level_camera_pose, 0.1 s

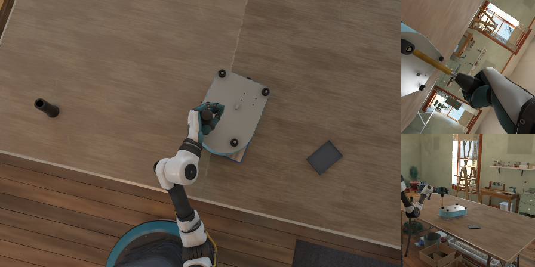R 58 1000 264, 84 20 50, -52 4 85, 0, tips 15 44 122, 21 50 125, 4 46 123, -13 47 121, -28 51 109. Base. Camera 1259, 0 98 19, 100 0 0
R515750316584520550448504585000t500500500i500500500m500500500r500500500l500500500 B500500500

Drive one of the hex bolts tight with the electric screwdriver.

R515750316584521550448504585000t508517493i497475487m501497498r500501500l500500499
